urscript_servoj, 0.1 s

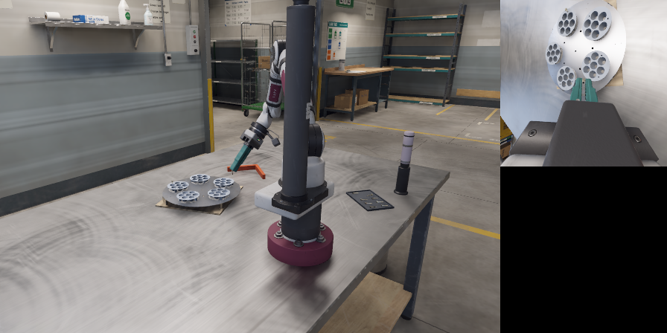R joints 43 44 96 21 73 -96, 375 -159 98, 24 56 -79, 17 -83 -54, 6. Camera -425 704 510, 61 -72 -33, -77 -64 -1
servoj([0.7533, 0.7665, 1.6765, 0.3633, 1.2717, -1.6769])
rq_move(236)

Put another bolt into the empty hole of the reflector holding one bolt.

servoj([0.6499, 0.7915, 1.6366, 0.4283, 1.2721, -1.9216])
rq_move(245)
